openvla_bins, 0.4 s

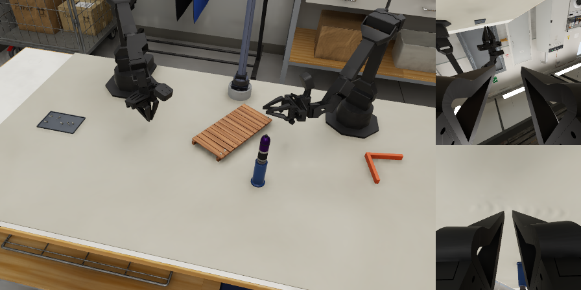R -236 -94 1227, 8 81 58, 54 -53 66, 11. L 162 -117 1140, -99 6 -13, 14 48 -87, 36. Camera 887, 4 -73 -69

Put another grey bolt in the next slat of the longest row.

63 115 137 144 101 142 44 128 128 128 128 128 128 137
